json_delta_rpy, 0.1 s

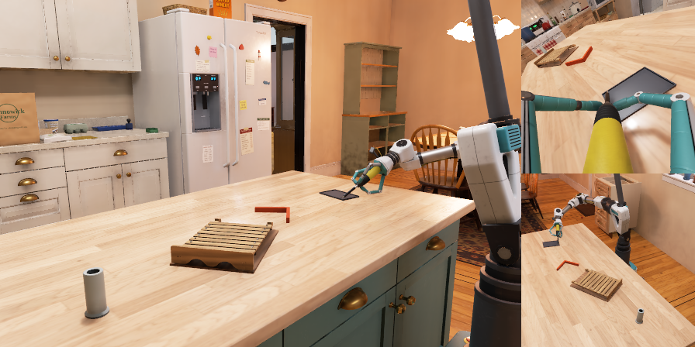R 631 -186 44, 34 80 -50, 36 -60 -71, 19, tips 0 -16 166, 14 8 166, -14 8 165. Base. Camera -256 1259 446, 69 -69 -20, -71 -71 -1

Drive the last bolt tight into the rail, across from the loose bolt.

{"arm": {"grip": 0.03}}
